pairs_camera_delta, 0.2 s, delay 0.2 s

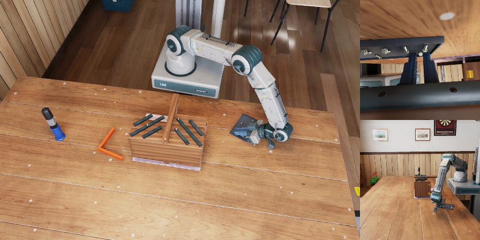R 279 55 1414, -72 3 69, -48 70 -53, 10. Base. Camera 1937, 0 -60 -80

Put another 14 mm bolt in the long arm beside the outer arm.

position x=-1 y=-6 z=-8 rotation rx=+0.0 ry=+0.3 rz=-0.2 grip=-10 | base forward=+0 left=+0 turn_left=+0.0
